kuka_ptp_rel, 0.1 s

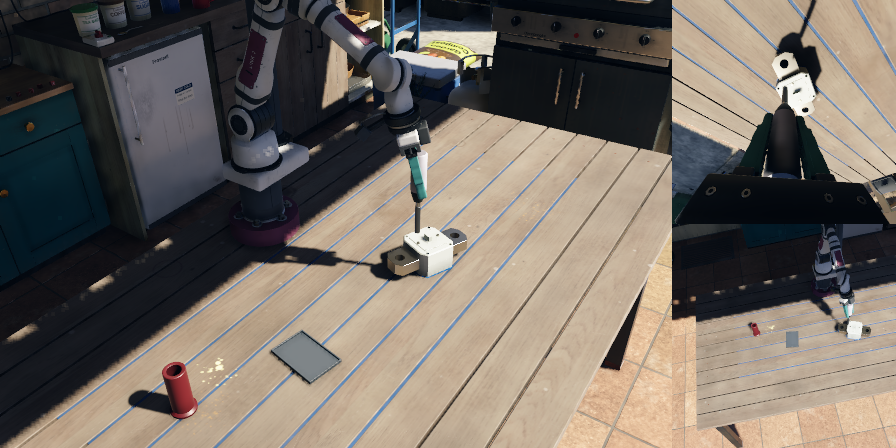R joints -3 14 108 -4 55 -54, 401 55 214, 19 14 -97, -59 81 0, 32. Camera 943 -900 860, -52 65 -56, 80 60 -4

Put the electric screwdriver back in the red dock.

PTP_REL {A1 3.62, A2 -1.46, A3 0.92, A4 0.29, A5 1.05, A6 -2.82}
GRIP(0.0)
